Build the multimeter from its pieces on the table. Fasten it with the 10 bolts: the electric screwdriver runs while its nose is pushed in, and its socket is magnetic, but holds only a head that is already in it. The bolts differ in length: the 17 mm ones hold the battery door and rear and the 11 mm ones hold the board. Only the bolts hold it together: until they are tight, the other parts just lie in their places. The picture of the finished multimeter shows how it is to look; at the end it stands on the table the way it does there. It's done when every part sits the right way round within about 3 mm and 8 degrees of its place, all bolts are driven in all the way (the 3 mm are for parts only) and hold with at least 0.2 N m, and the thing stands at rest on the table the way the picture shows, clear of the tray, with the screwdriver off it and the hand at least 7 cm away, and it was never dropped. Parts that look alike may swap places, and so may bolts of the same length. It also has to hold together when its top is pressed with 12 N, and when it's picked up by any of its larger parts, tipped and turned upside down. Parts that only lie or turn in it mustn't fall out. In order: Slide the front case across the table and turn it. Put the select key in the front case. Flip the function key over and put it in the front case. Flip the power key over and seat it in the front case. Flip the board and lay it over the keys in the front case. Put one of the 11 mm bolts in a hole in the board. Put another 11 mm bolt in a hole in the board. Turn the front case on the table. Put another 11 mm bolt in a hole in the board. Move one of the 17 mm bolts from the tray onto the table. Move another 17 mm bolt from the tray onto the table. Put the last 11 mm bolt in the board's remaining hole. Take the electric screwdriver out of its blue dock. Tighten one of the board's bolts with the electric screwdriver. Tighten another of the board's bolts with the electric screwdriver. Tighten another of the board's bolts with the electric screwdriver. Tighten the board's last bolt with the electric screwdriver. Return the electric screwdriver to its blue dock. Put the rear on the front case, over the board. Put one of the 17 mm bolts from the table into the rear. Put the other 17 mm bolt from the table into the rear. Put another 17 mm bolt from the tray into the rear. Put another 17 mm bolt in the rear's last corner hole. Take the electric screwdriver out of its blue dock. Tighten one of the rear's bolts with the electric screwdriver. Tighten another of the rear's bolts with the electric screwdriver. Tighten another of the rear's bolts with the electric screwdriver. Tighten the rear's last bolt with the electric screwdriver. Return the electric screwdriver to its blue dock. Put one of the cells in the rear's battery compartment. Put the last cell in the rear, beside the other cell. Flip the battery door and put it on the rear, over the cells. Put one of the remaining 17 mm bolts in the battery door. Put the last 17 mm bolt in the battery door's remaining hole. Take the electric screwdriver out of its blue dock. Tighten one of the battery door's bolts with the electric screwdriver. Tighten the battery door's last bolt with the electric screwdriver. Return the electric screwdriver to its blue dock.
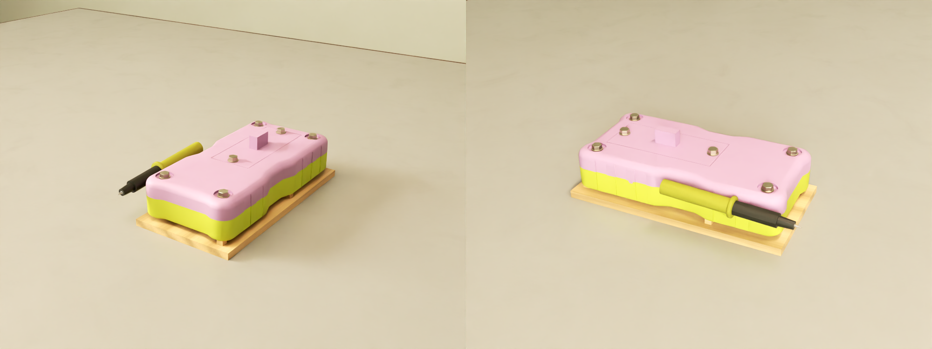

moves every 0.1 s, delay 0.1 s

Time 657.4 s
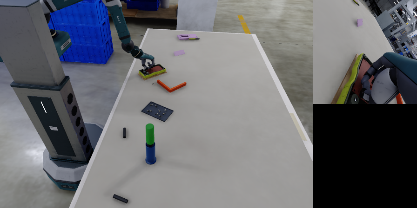C541 R490690557515598489591491541000t514544605i520549608m507544567e430557541

Rt504501500i500500499m500500504
Rt503502499i500498498m500500501
Rt504504498i501496497m500500498
Rt504503499i501497498m500500498
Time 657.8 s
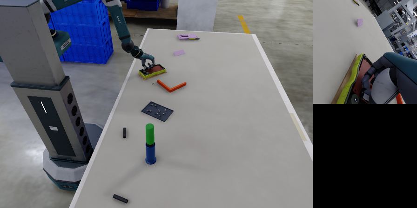C541 R490690557515598489591491541000t514544605i519550607m507543572e430557541

Rt504499500i500501499m500500501
Rt503495501i499505500m500500504
Rt503494502i499507501
Rt502495502i499505501
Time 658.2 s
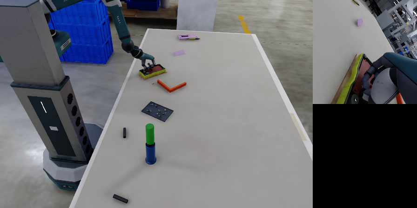C541 R490691557515598489591491541000t515543605i520551607m507543572e430557541

hold
Rt500497500i499503500
hold
Ri499503500
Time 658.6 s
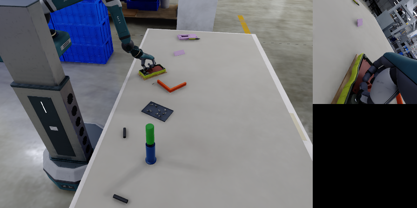C541 R490690557515598489591491541000t517538607i519556608m507544574e430557541

hold
R500494499500501501500
R501484499500501503500i500499500
R502475498499501505500
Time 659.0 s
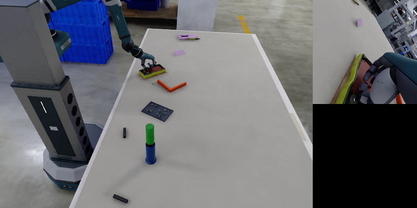C541 R490689557514598489591492540000t517536606i518559608m507544574e430557541

R502472496498501508500
R502478496498500507500
R501488498499500504500
hold
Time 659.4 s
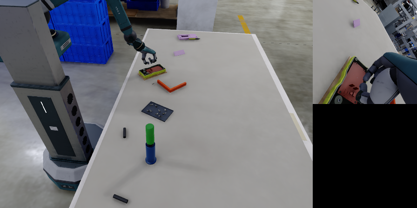C541 R491679556505599487592500540000t517536607i518558608m507544574e426548539

hold
hold
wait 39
R500492496501502500500
R501483491502504500500
